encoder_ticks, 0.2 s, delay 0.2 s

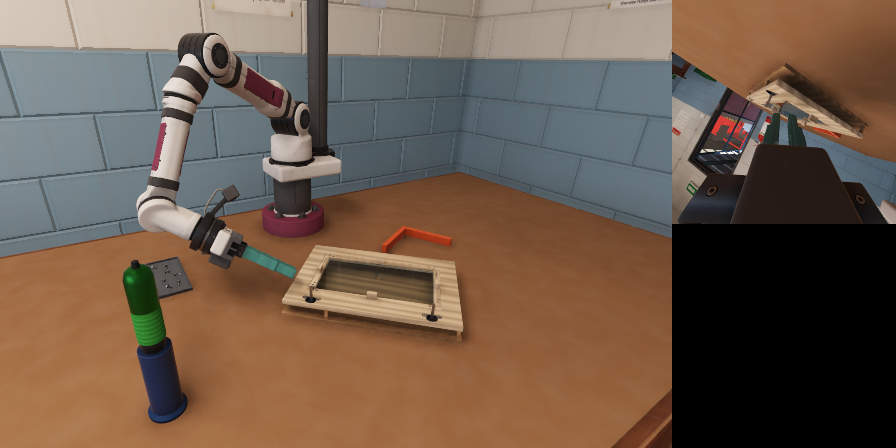R joints 57 57 97 27 90 -25, 331 -164 73, 43 77 -47, -89 30 -33, 11. Camera 873 -397 426, -78 48 -40, 52 86 2
2699,2698,3152,2359,3072,1762,11

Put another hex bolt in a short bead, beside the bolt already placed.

2723,2635,3159,2302,2984,1562,11
